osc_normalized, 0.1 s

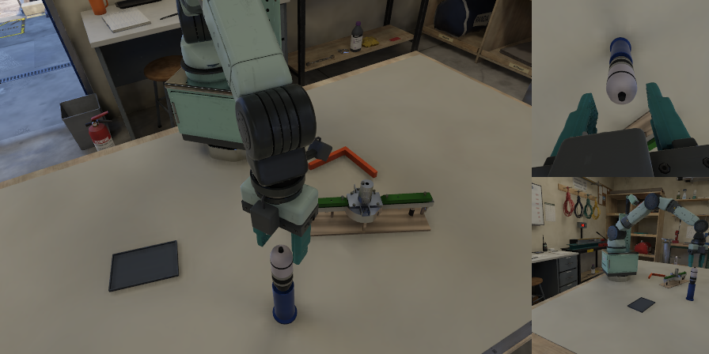R 487 310 222, 1 0 -100, -25 -97 0, 54. Camera 799 422 670, -68 -28 -68, -32 94 -7

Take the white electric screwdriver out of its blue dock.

[0.000, 0.000, 0.000, 0.000, 0.000, 0.000, -0.14]
